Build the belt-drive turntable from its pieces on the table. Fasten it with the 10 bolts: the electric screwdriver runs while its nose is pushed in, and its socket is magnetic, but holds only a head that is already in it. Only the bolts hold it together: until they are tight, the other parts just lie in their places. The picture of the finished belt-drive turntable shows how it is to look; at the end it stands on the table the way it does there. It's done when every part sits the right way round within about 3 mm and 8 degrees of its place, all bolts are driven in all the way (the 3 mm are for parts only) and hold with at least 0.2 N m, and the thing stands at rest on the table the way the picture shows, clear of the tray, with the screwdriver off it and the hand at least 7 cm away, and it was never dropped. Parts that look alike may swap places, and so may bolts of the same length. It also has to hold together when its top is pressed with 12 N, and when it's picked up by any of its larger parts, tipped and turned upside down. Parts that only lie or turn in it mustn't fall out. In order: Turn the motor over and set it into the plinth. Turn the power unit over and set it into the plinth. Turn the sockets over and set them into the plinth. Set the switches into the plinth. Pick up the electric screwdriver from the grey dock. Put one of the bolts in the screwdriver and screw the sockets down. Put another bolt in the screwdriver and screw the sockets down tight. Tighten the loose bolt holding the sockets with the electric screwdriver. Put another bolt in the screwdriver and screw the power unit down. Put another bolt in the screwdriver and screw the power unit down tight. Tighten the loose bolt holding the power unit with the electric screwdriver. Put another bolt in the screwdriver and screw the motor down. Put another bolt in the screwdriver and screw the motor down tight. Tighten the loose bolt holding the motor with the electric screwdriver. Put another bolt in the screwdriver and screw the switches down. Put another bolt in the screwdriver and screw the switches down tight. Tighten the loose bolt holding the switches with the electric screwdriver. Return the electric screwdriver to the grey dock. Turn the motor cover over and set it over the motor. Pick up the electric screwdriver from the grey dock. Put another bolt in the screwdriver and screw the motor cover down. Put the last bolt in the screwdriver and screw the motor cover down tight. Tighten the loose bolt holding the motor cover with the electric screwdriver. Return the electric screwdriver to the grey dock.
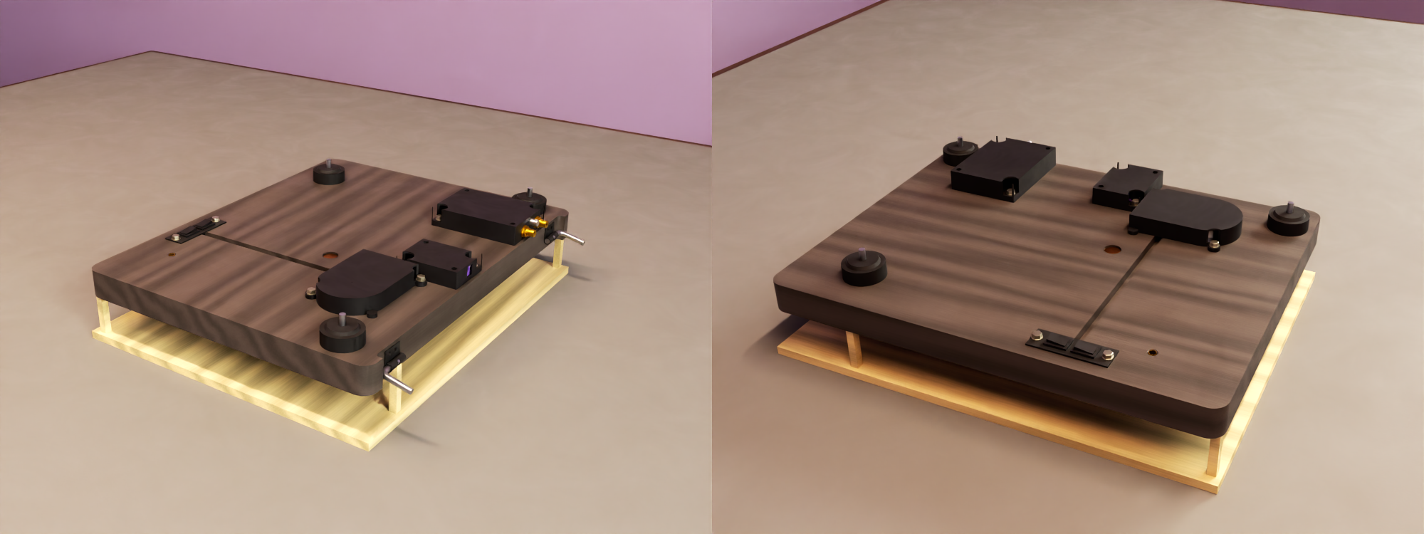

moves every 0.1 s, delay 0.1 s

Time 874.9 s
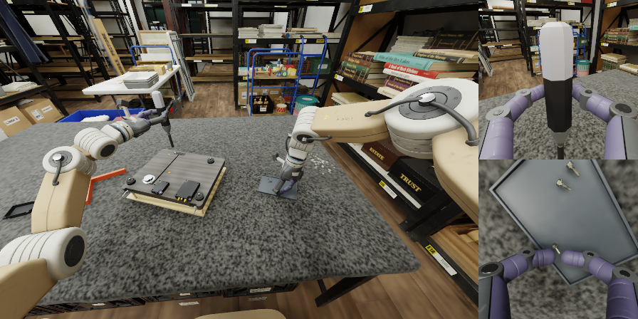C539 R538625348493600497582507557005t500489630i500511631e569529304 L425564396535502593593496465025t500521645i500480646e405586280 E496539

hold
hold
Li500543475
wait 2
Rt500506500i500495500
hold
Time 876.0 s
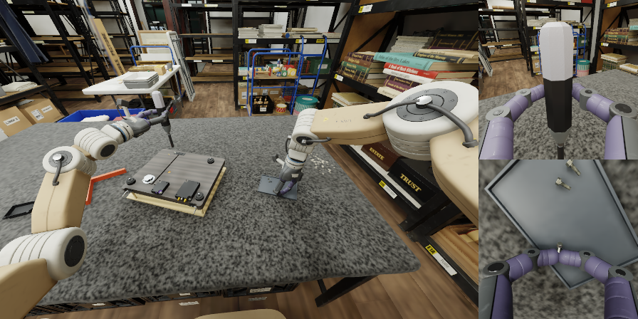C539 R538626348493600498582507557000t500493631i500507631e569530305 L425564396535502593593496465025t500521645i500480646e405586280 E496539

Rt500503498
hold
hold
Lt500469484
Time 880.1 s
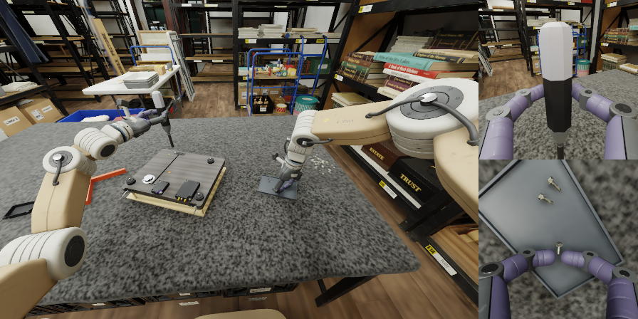C539 R540627353498600510582496557005t500489630i500511630e570529304 L425564396535502593593496465025t500521645i500479646e405586280 E496539

R500498500t500504500i500495500
hold
Rt500504500i500495500
Rt500499500i500499499 Li500544474
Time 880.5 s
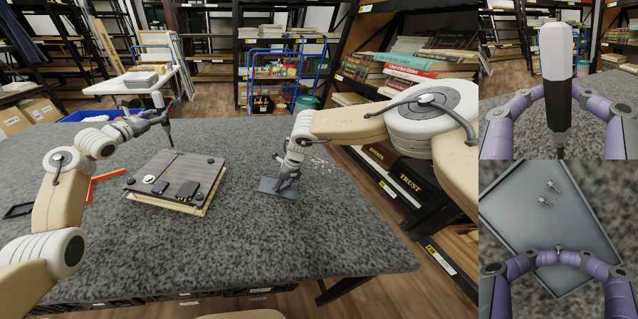C539 R539627354498600510582496557000t500493630i500507631e569529304 L425564396535502593593496465025t500521645i500479646e405586280 E496539

Rt500502499i500496498
Ri500495497
hold
hold
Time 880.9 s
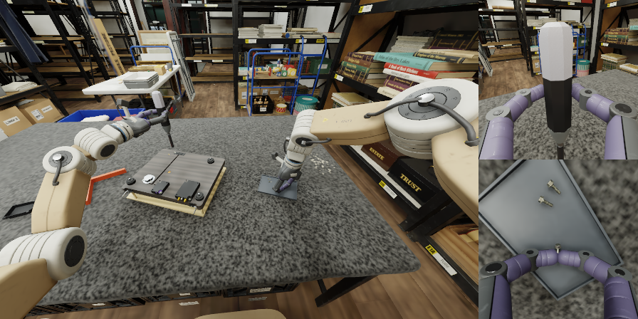C539 R539627354498600510582496557000t500492630i500506630e569529304 L425564396535502593593496465025t500521645i500479646e405586280 E496539

Ri500496498
hold
hold
hold
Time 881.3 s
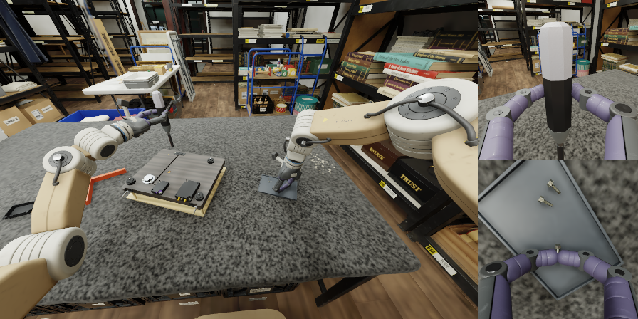C539 R539627354498600510582496557000t500492630i500506631e569529304 L425564396535502593593496465025t500521645i500479646e405586280 E496539

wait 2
R501497499
R501493499
R501489498
R501486498
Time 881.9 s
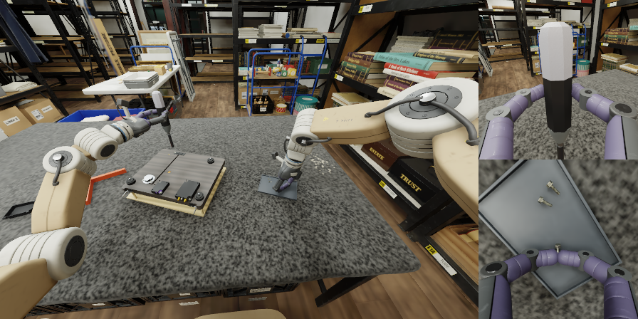C539 R540625354498599510582496557000t500493630i500506631e569528304 L425564396535502593593496465025t500521645i500479646e405586280 E496539

R501486499
R500491498
hold
hold
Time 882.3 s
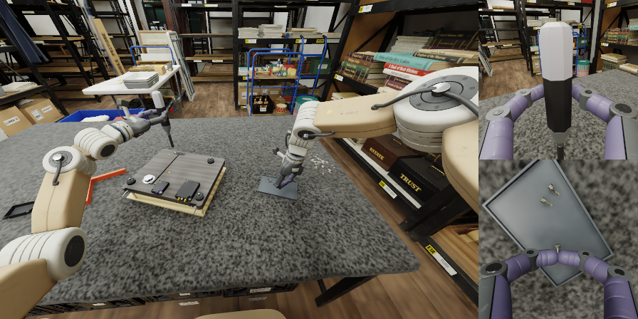C539 R540621354498599510582496557000t500493630i500506631e570525303 L425564396535502593593496465025t500521645i500479646e405586280 E496539

R501499499
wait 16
R501497498 L501496498
R500493498 L501492498
R498490499501500501500 L501488498
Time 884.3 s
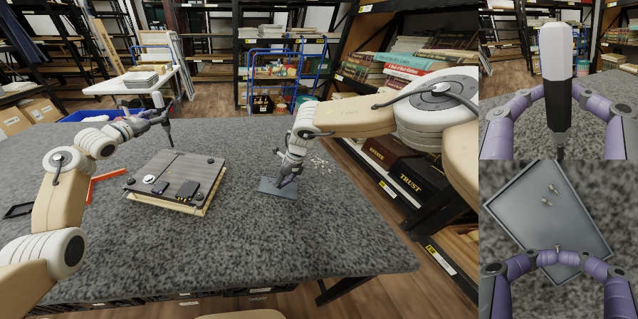C539 R540621354498600510582496557000t500493630i500506631e570525303 L425564396535502593593496465025t500521645i500479646e405586280 E496539

R491487498504499501500 L503484498500501499500
R484487497506498502500 L509484496498503496500
R480487496507498503500 L519490492495506490500
R479487496508498503500 L528496488493509486500
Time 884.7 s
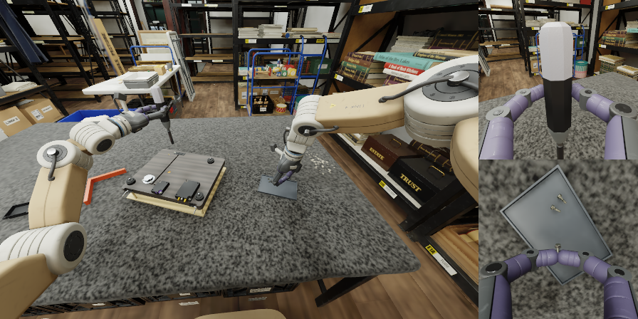C539 R536617354496599514582495558000t500493630i500506631e571521302 L426560396537502593593494464025t500521645i500479646e405583282 E496539

R479487497509498503500 L532499487492510484500
R478487496509497504500 L532500487491511483500
R478488495508497504500 L532501486491511484500
R478487495508498505500 L533501485490511484500
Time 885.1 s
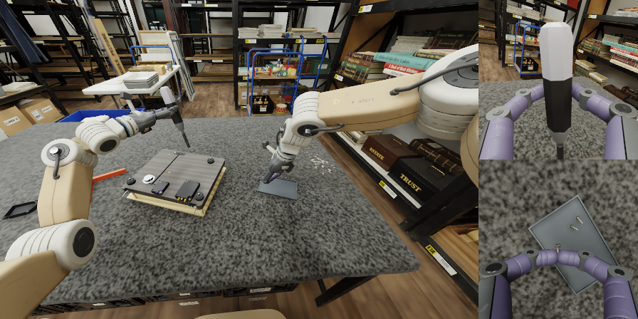C539 R525611353491596527580491560000t500493630i500506631e572518301 L440559390551503586582467453025t500521645i500479646e410584283 E496539

R478487495508498506500 L531501484490511485500
R478488495508498506500 L532501484490512485500
R478488494507498506500 L531500484490512485500
R478487493507499506500 L530500484490512486500
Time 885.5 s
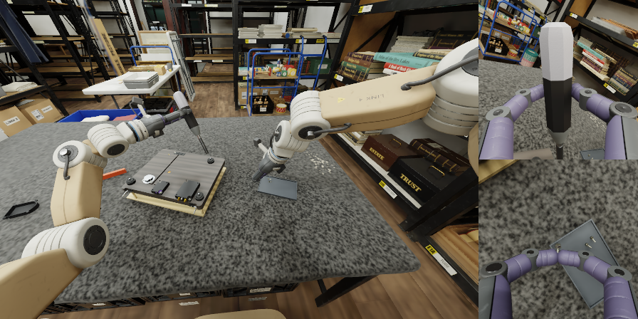C539 R515606352483591538579489561000t500493630i500506631e572516300 L454560383565502576562442448025t500521645i500479646e415584284 E496539

R477487493508499507500 L528501484491510488500
R477488492508498508500 L522503485493507492500
R478488492507498508500 L515506488497504496500
R478488491507498509500 L509506491
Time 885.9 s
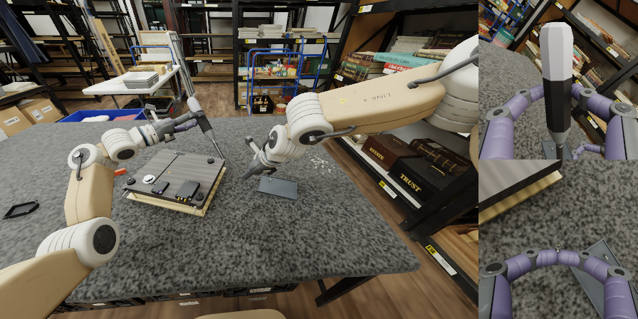C539 R506601350474585547578490561000t500493630i500506631e572514300 L465561377575499566544426449025t500521645i500479646e420585284 E496539

R478488491506498509500 L504502495t500471486
R478490493506499508500
R479496498505499506500
R483502504503499504500
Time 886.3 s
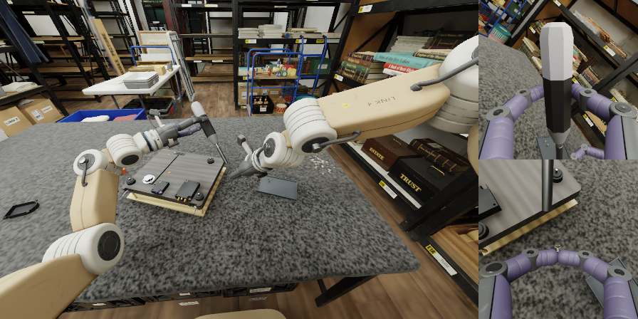C539 R494595347462574555578494562000t500493630i500506631e571515300 L469564374576499565542425449025t500521645i500479646e422587283 E496539

R489505507
R494504506
hold
R500499499
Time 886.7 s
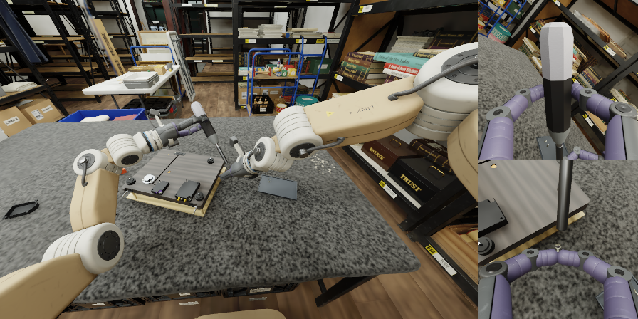C539 R488597350459572556578495563000t500493630i500506631e567519302 L469564375576499564542425449025t500521645i500479646e422587283 E496539

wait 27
Li500544473
hold
hold
hold
hold
hold
hold
hold
hold
R500498499
R500497500
R500496502
R499495503
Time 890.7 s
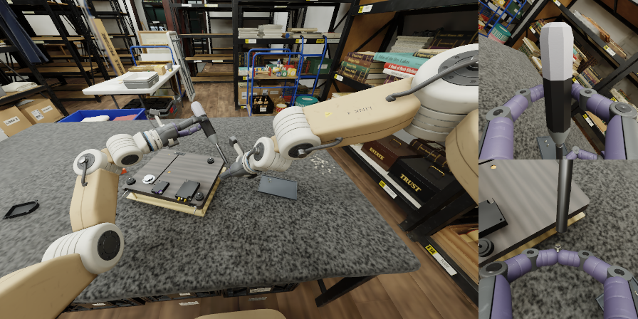C539 R488597350459572556578495563000t500493630i500506631e567519302 L468564375576499564542425449025t500521645i500479646e422587283 E496539

R498494502
R498495501
R499495501
hold
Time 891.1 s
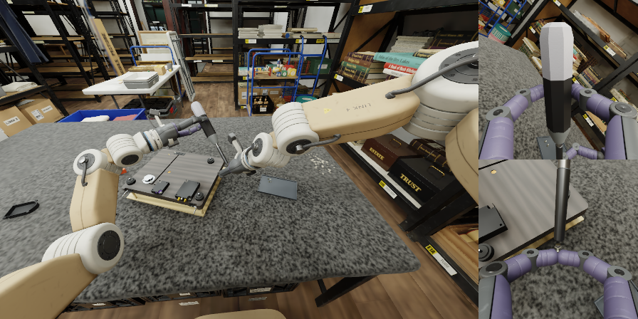C539 R487595352459572556578495563000t500493630i500506631e567518301 L468564375576499564542425449025t500521645i500479646e422587283 E496539

hold
R501498499
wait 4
Rt500503498i500494496
Rt500506497i500490494
Rt500507495i500488492
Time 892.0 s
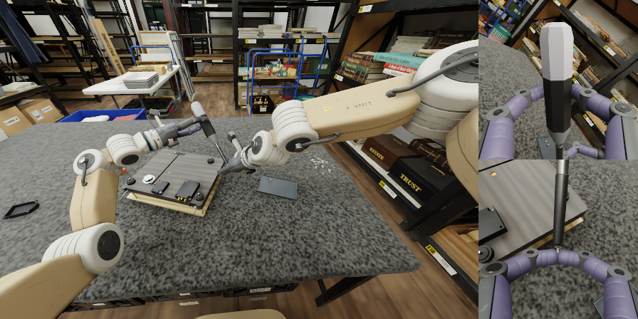C539 R487595352459572556578495563000t500493630i500506630e567518301 L468564375576499564542425449025t500521645i500479646e422587283 E496539

hold
hold
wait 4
R500499499501501500500
R500498499502502498500
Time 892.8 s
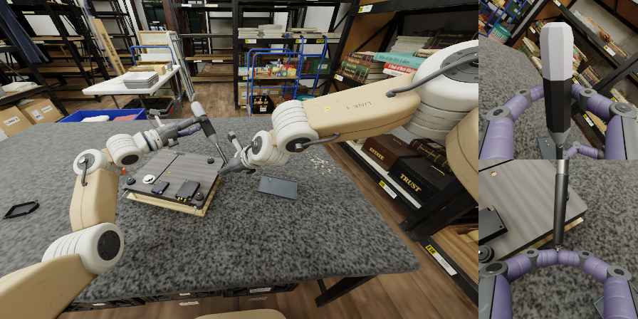C539 R487595352459572557578495563000t500493630i500506631e567518301 L468564375576499564542425449025t500521645i500479646e422587283 E496539

R500498499503504497500
R499498499504506496500
R499498499505507494500
R499497499505508494500
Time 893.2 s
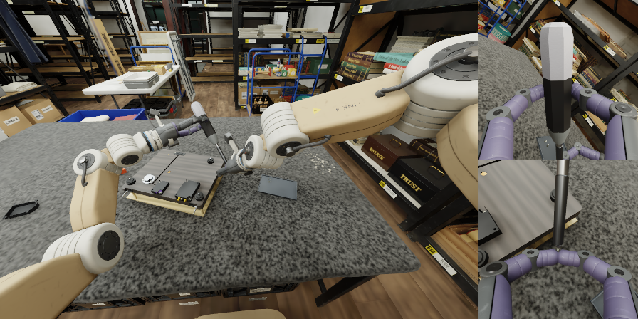C539 R487595353467571562581488557000t500493630i500506631e561517301 L468564375576499564542425449025t500521645i500479646e422587283 E496539

R499497499506508494500e470497493
R500498499506508494500
R500498498505507495500
R500498498504506496500
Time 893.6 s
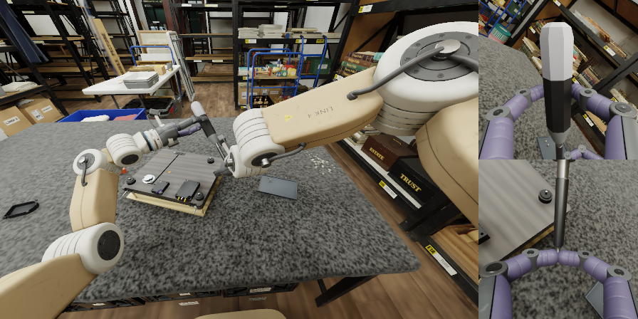C539 R487594353479568570585477547000t500493630i500506631e549515298 L469564375576499564542425449025t500521645i500479646e422587283 E496539

R500498499502503497500
R501498499500500500500
R501498499498497502500
R501499499497495503500
